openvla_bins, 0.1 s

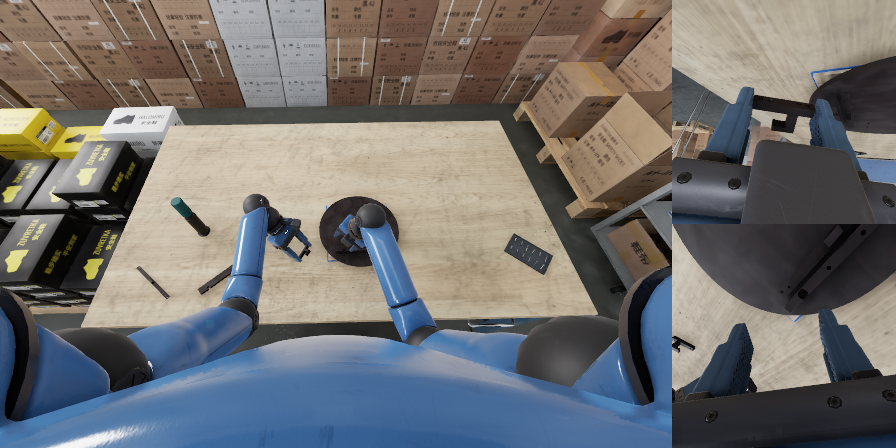R 33 54 851, -25 31 92, 75 67 -2, 60. L -116 92 870, 52 64 57, 48 -77 43, 53. Base. Camera 894, 0 -50 -87

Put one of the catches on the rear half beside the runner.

117 128 123 132 107 109 162 132 126 126 125 130 104 116 128 128 128
